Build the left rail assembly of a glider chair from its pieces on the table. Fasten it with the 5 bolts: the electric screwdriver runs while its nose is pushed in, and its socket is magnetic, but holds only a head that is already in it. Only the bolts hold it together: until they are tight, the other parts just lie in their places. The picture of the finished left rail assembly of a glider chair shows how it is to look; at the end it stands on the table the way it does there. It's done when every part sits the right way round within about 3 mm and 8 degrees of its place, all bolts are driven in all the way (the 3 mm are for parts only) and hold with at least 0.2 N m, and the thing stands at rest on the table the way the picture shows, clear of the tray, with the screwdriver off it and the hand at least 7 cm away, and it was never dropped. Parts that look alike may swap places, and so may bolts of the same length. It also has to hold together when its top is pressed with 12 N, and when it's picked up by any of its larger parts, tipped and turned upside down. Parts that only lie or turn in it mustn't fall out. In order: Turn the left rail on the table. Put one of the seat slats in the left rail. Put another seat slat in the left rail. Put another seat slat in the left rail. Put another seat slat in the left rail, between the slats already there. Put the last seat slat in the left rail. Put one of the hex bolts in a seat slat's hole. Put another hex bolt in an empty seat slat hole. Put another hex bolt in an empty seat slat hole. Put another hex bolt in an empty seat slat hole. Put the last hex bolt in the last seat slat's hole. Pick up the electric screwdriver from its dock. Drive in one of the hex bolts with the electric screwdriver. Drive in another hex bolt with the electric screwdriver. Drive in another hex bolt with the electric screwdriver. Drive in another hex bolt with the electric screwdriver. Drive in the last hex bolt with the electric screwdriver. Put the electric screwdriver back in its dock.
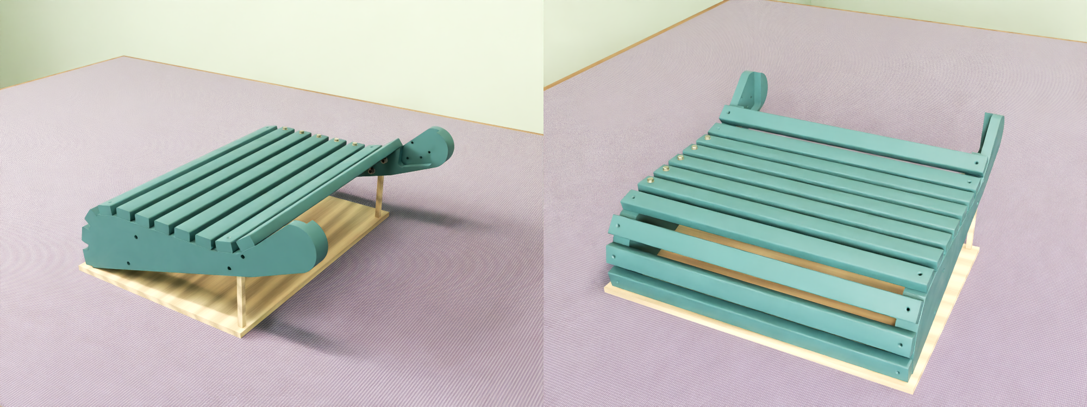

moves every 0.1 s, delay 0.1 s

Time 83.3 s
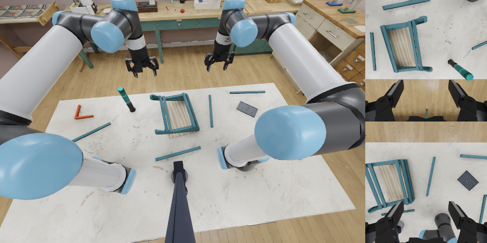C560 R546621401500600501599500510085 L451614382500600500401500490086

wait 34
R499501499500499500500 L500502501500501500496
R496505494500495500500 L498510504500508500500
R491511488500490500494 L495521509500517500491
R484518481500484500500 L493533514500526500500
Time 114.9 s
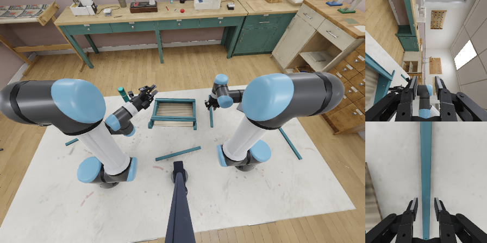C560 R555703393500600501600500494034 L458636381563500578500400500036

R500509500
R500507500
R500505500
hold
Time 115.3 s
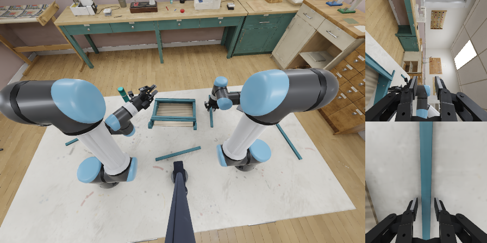C560 R555707393500600501600500494034 L458636381563500578500400500036

R500502500
R500501500
R500500500500500500466
hold
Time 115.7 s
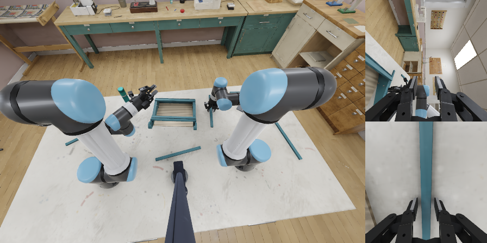C560 R555708393500600501600500494034 L458636381563500578500400500036

hold
hold
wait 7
R500494500 L503500504
R499484499 L510500512
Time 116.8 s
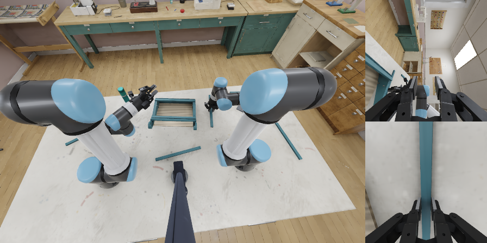C560 R555708393500600501600500494018 L458636381563500578500400500036

R497471500 L517500520
R494459500499499501500 L523500527
R488456500493495506500 L525500529501500500500
R480459499484488513500 L522500527
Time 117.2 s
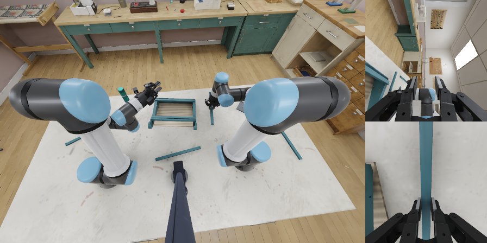C560 R553696393499600501600501494018 L465636389563500578500400500036

R473462498479483519500 L516500522
R469463498478482523500 L511500515
R468464499479483525500 L507500508
R468464499480484527500
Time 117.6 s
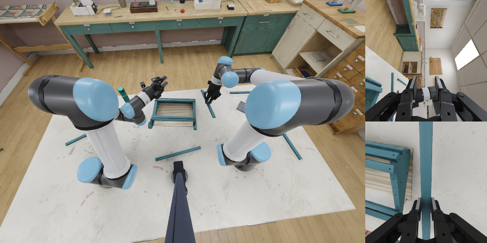C560 R542679392478594474596526513018 L473636399563500577500400499036

R469463499482486528500 L500500501
R468463500482487530500 L500500500
R468463501483488531500
R468463501484489532500
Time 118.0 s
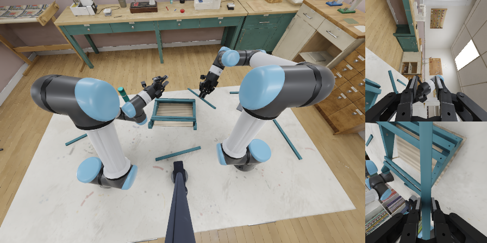C560 R529663391454570445573565522018 L473636400563500578500400500036

R470464501485491532500
R472465501485493532500
R474468501486496529500
R477474501489498525500
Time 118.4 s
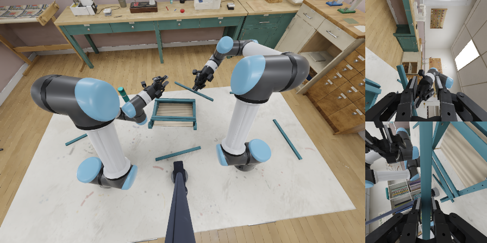C560 R516647391440532426533593514018 L473636400563500578500400500036

R482480500491498520500
R487486500493499515500
R492491501495500510500
hold
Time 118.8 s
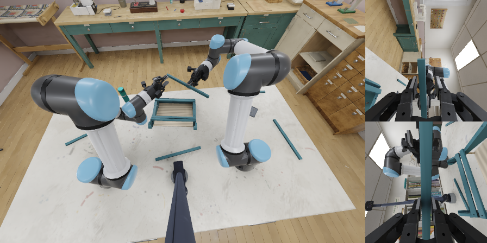C560 R507637391438505422504600503018 L473636400563500578500400500036

hold
hold
R499500500
hold
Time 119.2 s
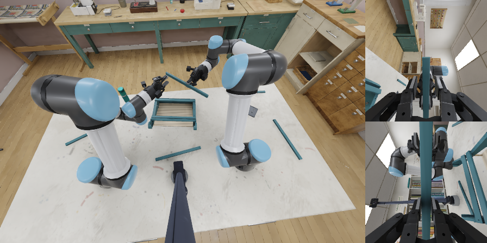C560 R507637391437500422500600501018 L473636400563500578500400499036

R500500500
hold
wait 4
L502500504
L506500508
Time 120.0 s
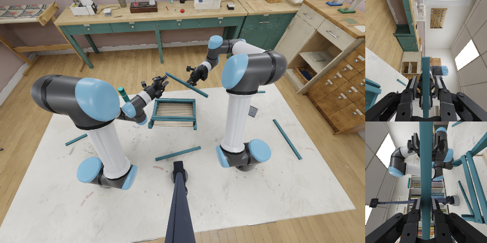C560 R507637391437500422500600501018 L474636400563499578500400499036

L508500510499499500500
L508500510
L507500509
L505500507
